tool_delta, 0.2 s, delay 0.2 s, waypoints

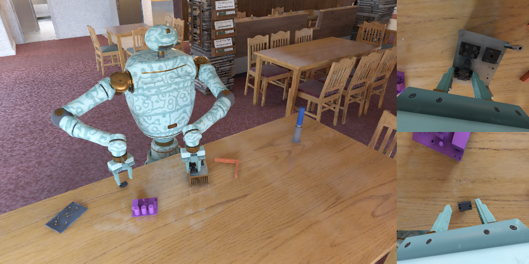R -372 869 1004, 0 100 -1, -73 0 -68, 56. L -40 850 1047, 0 100 0, 98 0 17, 43. Base. Camera 930, -1 52 85, 100 2 0

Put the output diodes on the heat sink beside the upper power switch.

R483501520 L500500476501500499500 B500500500
